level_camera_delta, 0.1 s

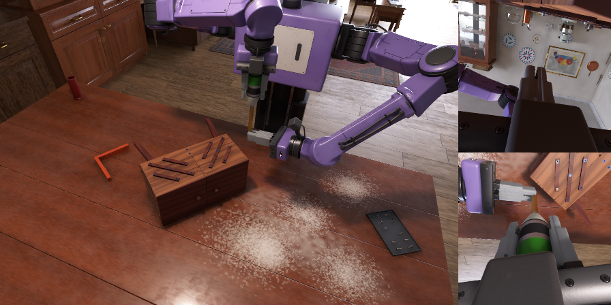R 76 408 662, 0 100 0, -99 0 12, 37. L 85 553 658, -87 14 46, -47 0 -88, 2. Base. Camera 785, 2 69 73, 100 -3 0

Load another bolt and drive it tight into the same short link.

R500505501500500500490 L500500500500500500498 B500500500
